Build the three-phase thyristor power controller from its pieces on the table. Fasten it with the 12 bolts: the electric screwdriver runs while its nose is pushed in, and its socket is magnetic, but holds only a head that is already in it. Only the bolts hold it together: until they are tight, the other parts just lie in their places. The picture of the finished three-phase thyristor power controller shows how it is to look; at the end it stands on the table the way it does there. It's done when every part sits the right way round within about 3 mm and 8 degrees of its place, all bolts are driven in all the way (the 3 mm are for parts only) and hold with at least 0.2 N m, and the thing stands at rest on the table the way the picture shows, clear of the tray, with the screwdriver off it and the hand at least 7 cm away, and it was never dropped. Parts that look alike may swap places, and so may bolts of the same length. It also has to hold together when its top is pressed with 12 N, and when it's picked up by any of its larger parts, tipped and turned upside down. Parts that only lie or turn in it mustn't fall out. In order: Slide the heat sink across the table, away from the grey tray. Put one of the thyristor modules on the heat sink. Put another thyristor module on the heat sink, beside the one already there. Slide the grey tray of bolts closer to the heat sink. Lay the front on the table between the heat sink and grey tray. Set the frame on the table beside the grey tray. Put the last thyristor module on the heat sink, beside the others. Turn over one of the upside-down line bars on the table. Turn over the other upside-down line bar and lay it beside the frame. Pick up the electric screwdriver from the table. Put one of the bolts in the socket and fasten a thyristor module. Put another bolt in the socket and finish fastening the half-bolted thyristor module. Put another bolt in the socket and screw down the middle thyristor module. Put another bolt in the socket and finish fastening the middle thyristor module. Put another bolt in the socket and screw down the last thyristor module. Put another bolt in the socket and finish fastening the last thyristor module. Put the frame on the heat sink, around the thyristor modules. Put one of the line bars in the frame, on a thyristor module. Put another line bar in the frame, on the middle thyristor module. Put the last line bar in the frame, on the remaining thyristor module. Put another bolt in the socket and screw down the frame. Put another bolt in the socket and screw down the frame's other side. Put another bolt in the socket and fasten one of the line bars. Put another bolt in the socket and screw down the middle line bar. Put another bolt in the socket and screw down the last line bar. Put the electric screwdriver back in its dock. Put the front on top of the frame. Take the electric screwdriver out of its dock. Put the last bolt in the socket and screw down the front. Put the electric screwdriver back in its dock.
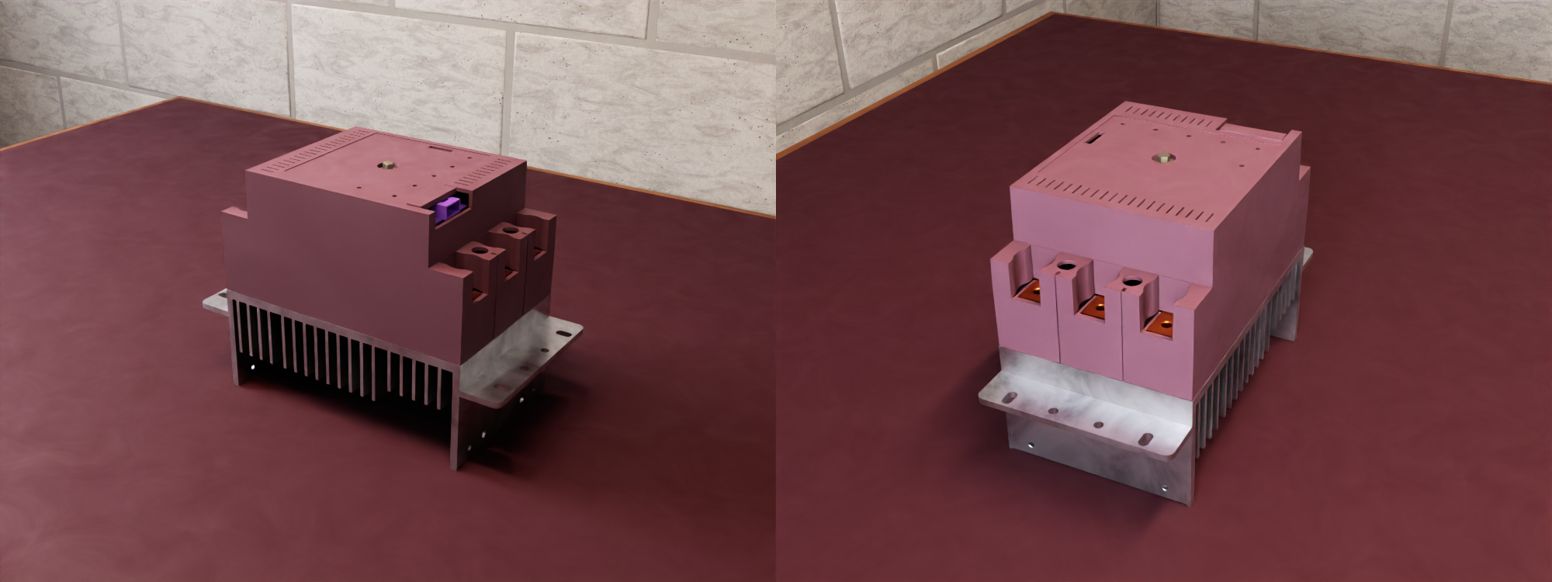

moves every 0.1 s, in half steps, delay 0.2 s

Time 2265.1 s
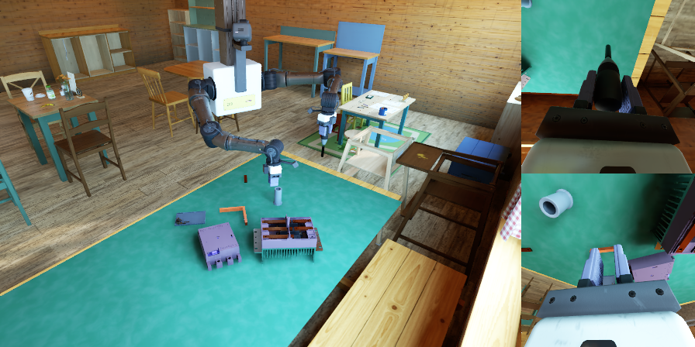C532 R514705553500600498520498402021e442658589 L585673628500600500574500567037e604619706

hold
hold
hold
hold
hold
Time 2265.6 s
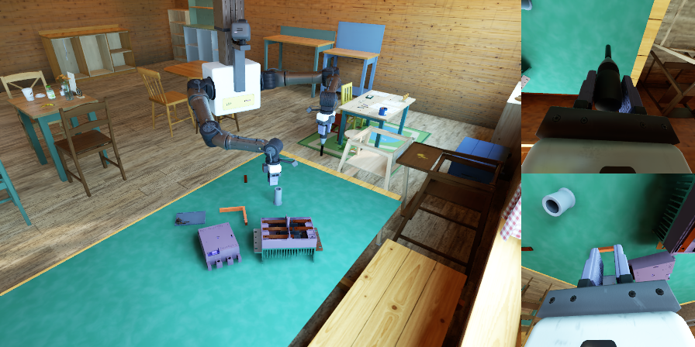C532 R514705554500600498521498402021e440658591 L584673629500600500574500567037e602619709

hold
hold
hold
hold
hold
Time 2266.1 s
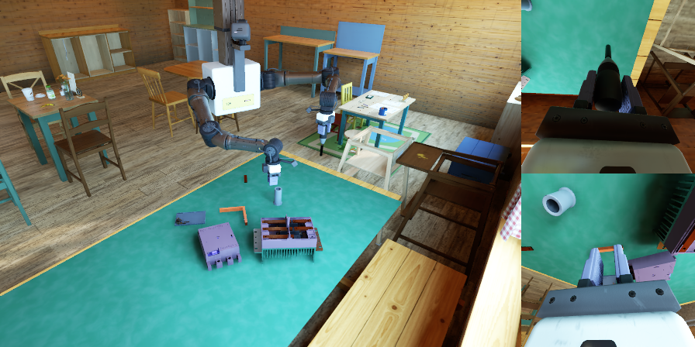C532 R513705554500600498521498402021e440658591 L584673629500600500574500567037e602619709

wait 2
R499502504500498500507
R492510522500490500500
R481522544500478500500
R469532568500468500500
R464538584502462501500
